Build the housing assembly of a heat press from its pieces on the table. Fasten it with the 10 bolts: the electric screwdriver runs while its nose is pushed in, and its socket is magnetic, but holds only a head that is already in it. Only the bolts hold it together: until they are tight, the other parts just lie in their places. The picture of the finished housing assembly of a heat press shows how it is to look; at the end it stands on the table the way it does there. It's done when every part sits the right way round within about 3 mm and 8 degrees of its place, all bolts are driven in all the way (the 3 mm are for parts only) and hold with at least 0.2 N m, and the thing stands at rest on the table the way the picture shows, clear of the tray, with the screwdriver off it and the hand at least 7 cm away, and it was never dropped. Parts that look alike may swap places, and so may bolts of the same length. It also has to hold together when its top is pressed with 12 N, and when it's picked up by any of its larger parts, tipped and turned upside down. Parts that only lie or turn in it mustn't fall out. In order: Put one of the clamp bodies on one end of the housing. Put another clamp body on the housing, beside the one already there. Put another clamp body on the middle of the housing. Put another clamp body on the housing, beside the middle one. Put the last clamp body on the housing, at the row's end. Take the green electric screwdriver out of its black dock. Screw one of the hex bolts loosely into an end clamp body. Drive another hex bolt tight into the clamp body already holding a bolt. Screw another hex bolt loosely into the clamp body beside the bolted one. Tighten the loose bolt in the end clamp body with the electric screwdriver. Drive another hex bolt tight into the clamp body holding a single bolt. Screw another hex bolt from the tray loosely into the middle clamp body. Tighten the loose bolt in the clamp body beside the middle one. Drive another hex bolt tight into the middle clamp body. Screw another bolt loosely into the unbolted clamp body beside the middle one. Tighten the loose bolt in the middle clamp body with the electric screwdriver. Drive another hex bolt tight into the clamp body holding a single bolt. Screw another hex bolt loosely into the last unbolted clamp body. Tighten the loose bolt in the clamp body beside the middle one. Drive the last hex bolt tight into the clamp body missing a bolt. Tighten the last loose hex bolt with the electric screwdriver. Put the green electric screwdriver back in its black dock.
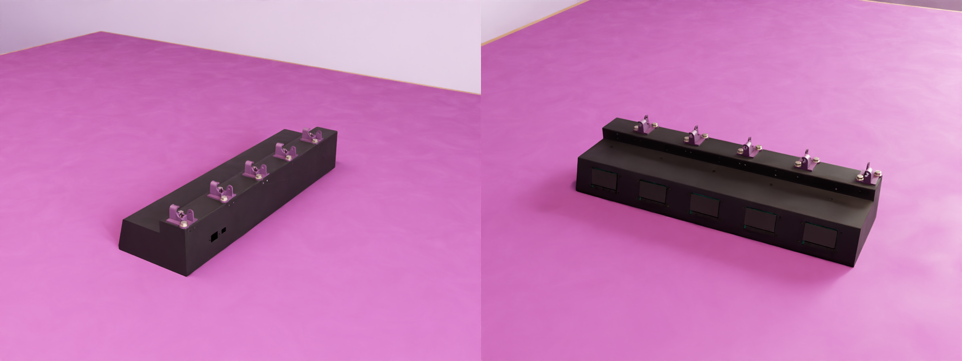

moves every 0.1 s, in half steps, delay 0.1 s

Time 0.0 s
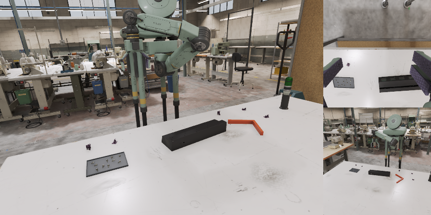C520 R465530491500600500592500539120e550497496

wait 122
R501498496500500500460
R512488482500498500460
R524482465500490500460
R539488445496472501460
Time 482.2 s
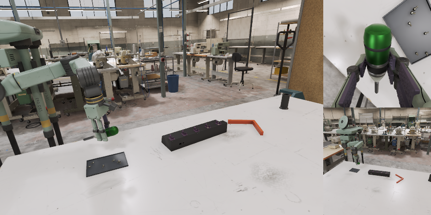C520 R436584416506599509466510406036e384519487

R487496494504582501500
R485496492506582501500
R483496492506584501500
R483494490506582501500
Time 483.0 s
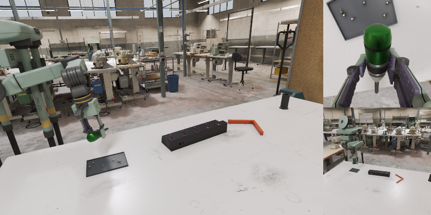C520 R429583412515599505401514506036e382521491

R476492487512582498500
R474492487514580496500
R472492485514582496500
R470492484514582496500
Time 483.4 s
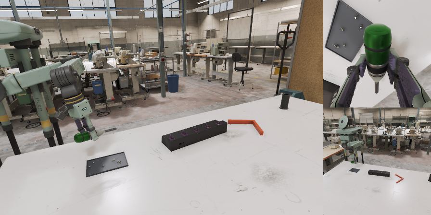C520 R424582409520598504425513565036e381520492

R465492480515584494500e498500502
R461492479517582494500
R457492479519580494500
R455490476519578492500
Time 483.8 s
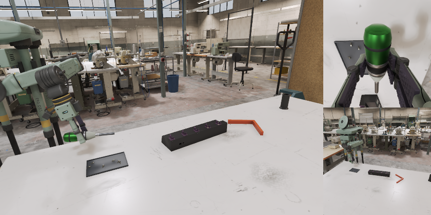C520 R416580405525597501479505598036e380519493

R448490470521582491500
R442490469523580493500
R435490466523576493500
R426486461525576493500
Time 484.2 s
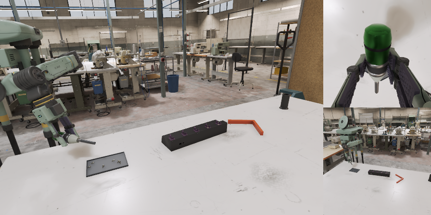C520 R405579399532595499539488591036e381514490

R420484456525574493500
R418484454524566495500
R413486453524560497500e527496424
R411484453522550499500e533514411
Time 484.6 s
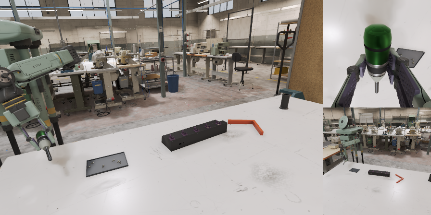C520 R387576390536593498579471553036e384508479

R412486455520540501500
R411484453521534503500
R409482453519528508500
R412484455517520510500
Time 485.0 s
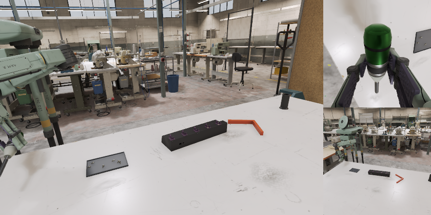C520 R368573379535593502592465518036e389507457

R412486457518514512500
R412486457518508514500
R407486453518504518500
R408486455521498520500
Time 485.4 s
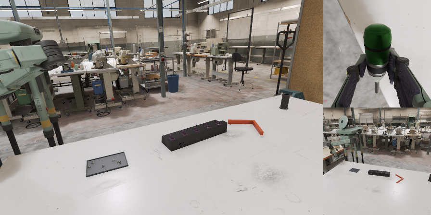C520 R348570369528595511596472502036e387503433

R408486455523492521500
R414486459527486523500
R419484462533482524500
R429486465537480521500e453512415
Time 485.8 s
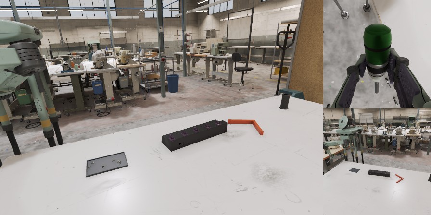C520 R328567360511595530599487504036e380506409

R444490471538480517500
R453490476540482515500
R461494481536488512500
R466494484521492507500e469514460
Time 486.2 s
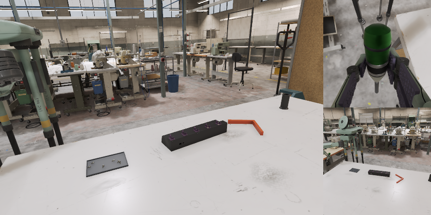C520 R315564353492581557599498516036e371511392

R472494487
R483494492
R494496497
hold
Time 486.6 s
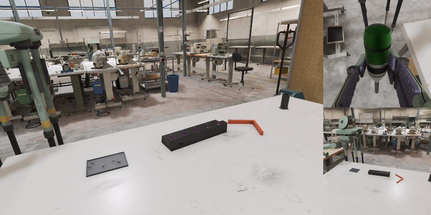C520 R308563350488575565598499519036e366513386

hold
hold
hold
R500498500500502498500 B500501500
B500504500
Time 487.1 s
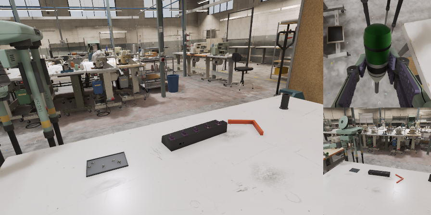C520 R308563350488576564598500519036e366513386

B500508500
B500511500
B500513500
B500516501
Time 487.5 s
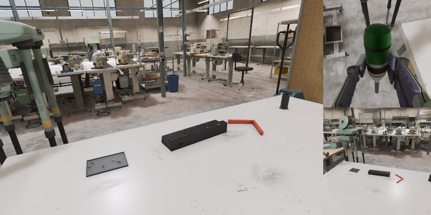C520 R311563351489576564598499518036e369513387

B500518501
B500521500
B500524500
B500527501
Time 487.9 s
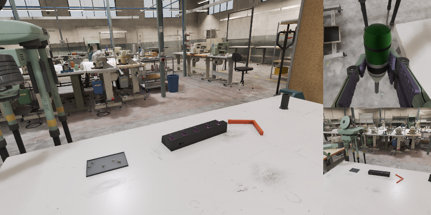C520 R319563354489576564598499519036e376513390

R502498500 B500529501
B500530501
B500532501
B500535500
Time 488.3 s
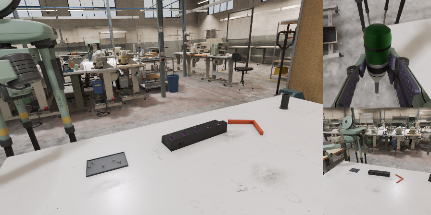C520 R331563359489576564598499519036e388513395

B500538500
B500539501
B499539501
B499541501
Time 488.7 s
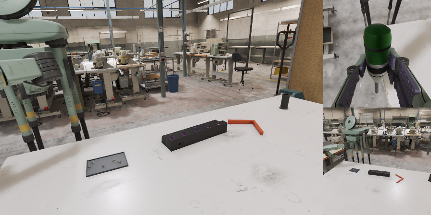C520 R346563365488576564598499519036e403513401

B500542501
B500543501
B500543501
B500544501
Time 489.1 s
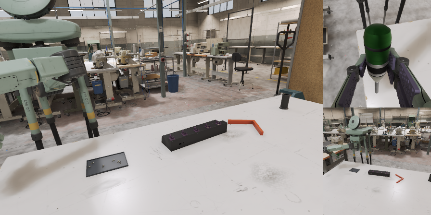C520 R364563373488576564598499519036e421513409

B500545501
B500544501
B500545501
B500544501
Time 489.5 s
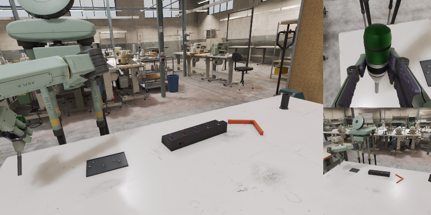C520 R382563380488576564598499520036e439513416

B500544501
B500544501
B500542501
B500542501
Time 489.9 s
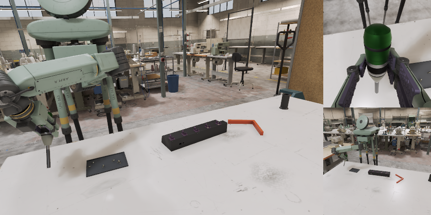C520 R401563388488576564598499520036e458513424

B500540501
B500539501
B499537501
B499535501
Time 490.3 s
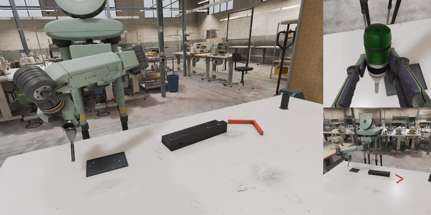C520 R418563395488576564598499520036e475513432

B500534500
B500532500
B500530501
B500528501
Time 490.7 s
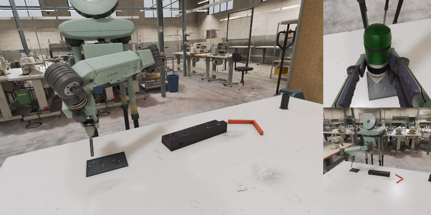C520 R432564401488576564598499520036e488513438

B500525501
B500522500
B500520500
B500517500
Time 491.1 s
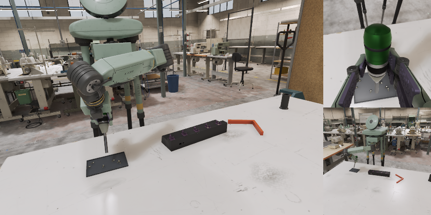C520 R442563405487576564598499521036e499513442

B500515501
B500512501
B500509500
B500505500
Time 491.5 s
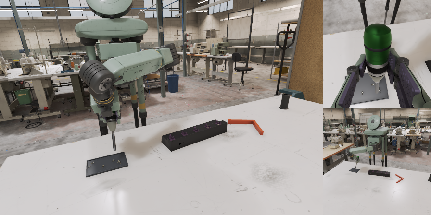C520 R449563408487576564598499521036e505513445

hold
hold
hold
hold
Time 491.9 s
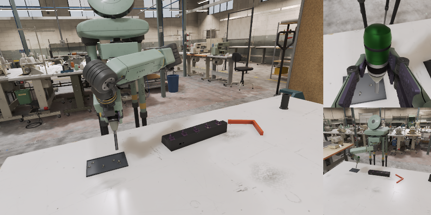C520 R450563409487576564598499521036e507513446

hold
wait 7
R498506500
R496520499500502500500
R492530497
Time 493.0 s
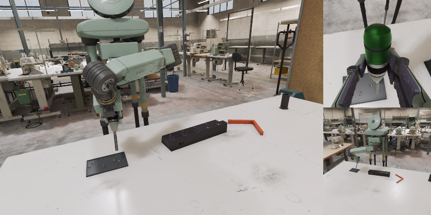C520 R450565409487576564598499521036e507513445

R490532497500502500500
R492530499500502500500
R496526499
R500518498
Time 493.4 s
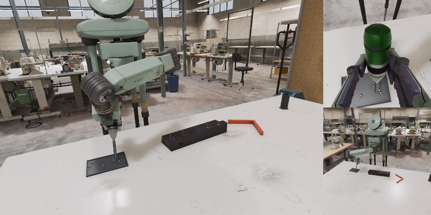C520 R448572408488575565598499519036e506517443

hold
hold
hold
hold
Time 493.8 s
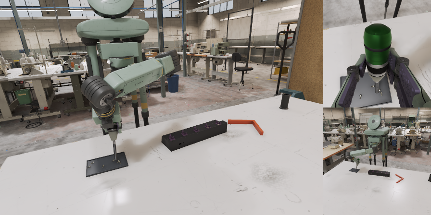C520 R448574408488576564598499519036e506519443

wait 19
R503502496500502500500e494492497
R509506491500506502500e489488493
R509508491e489488493
R505508493500502500500
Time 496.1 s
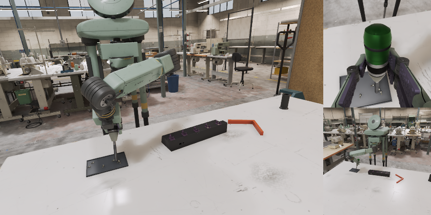C520 R449574407489575565599499517036e505517442

R504504498e496490499
R502502500
R504498503
R509498509
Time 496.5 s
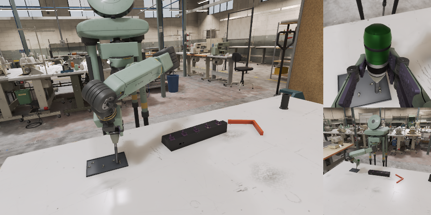C520 R450576406490575565599499516036e504516442

R507496509
hold
R500496500
R498494498
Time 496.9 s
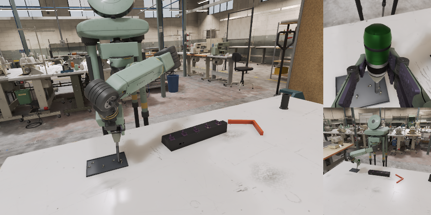C520 R451576408490575565599499516036e505515443

R498492498
R498488500
R497482508494498497500
R492478519485496496500
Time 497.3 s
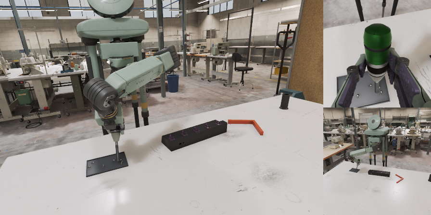C520 R451574408490575565599499516036e505515443

R488486532477494493500e528470545
R485502540466490490500
R482516545462488489500e540482561
R481524543461488491500e545512555
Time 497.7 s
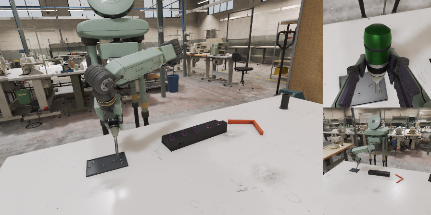C520 R448573414492587549598497521036e511508453

R483536538461486493500e543522551
R482546535461486493500e538530544
R485546526469488496500e528532527
R490538515482494498500
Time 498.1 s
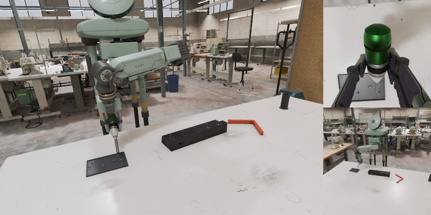C520 R444581423496598520595498532036e519511464

R495524507494498499500
hold
hold
hold
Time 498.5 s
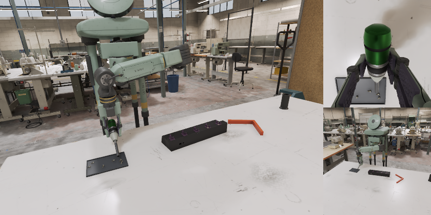C520 R442587425496599512594499535036e521514465

hold
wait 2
R500498500498500500500
hold
hold
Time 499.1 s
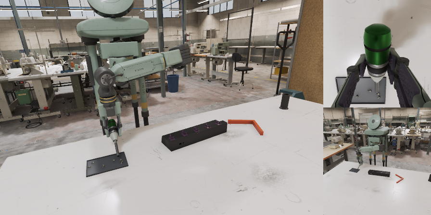C520 R443587425496599511594500535036e521514465

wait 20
R502496500
R513490494500498500500
R527486489
R528496486
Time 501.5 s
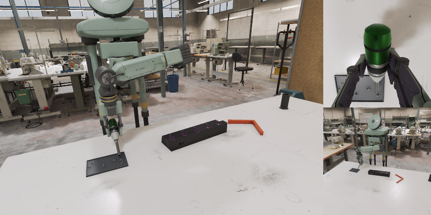C520 R445586424496599511593500535036e522514466

R525508489
R513508494
hold
hold
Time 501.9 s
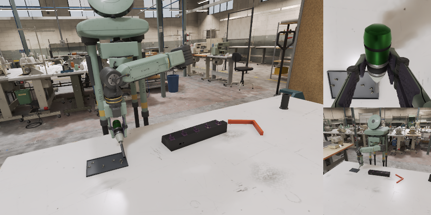C520 R449587422496599512593500536036e524515469

hold
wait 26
R501500496
R504502487
R504504485
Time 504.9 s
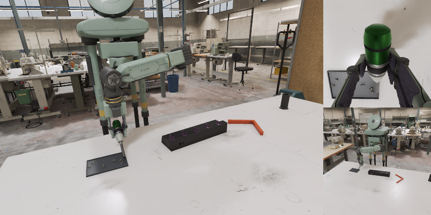C520 R449587422496599511594500535036e524515469

R504506487
R503504492
hold
hold
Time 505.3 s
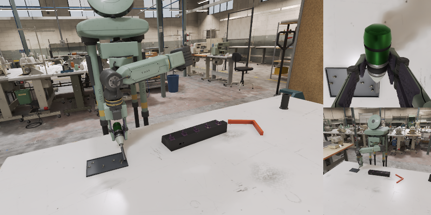C520 R450588419496599511594500535036e523516467

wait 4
R500500502
hold
R500500500
R500500500
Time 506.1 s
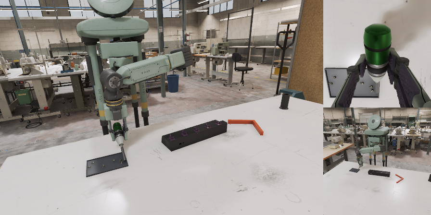C520 R450589419496599511594500535036e523516468

hold
hold
R500500500
hold
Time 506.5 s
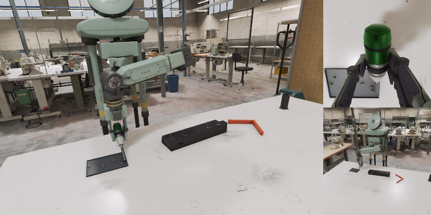C520 R450589419496599511594500535036e523516468

R500498500
hold
hold
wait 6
R498496500502502500500
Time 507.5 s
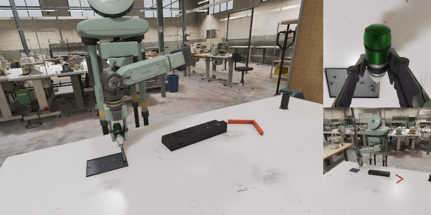C520 R450589419496599511594500535036e523516467

R494496499
R490496499
R490494501
R492494499
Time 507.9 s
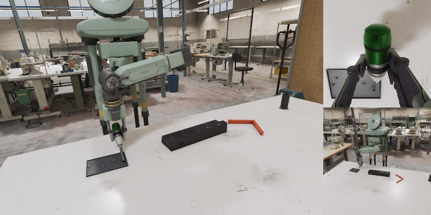C520 R448589419496599512594499535036e523516466

R494494499
R496496499
R500496500
R502494502
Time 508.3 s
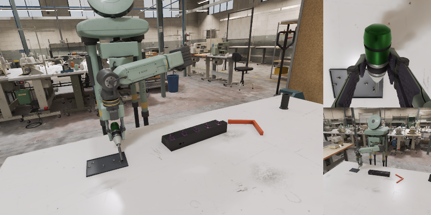C520 R447588419496599512594499535036e522516465

R504492501
hold
R497494506
R486492520
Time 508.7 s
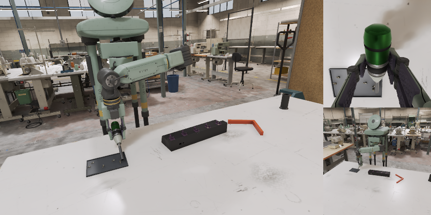C520 R448587419496599512594500535036e522516466

R481494527
R479498527
R482500520
R491500509
